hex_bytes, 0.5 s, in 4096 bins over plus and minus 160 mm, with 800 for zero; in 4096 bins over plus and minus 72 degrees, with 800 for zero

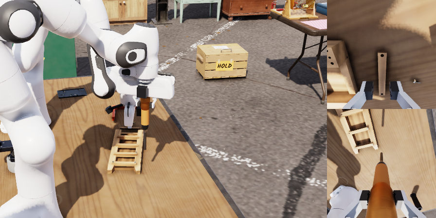R -49 644 1383, 0 100 1, 97 0 -22, 34. L -130 910 1740, 0 100 0, 1 0 100, 24. Camera 940, 1 43 90, 100 -2 0

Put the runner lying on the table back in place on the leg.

800800800800800800FFF80A8058B8800800800B41
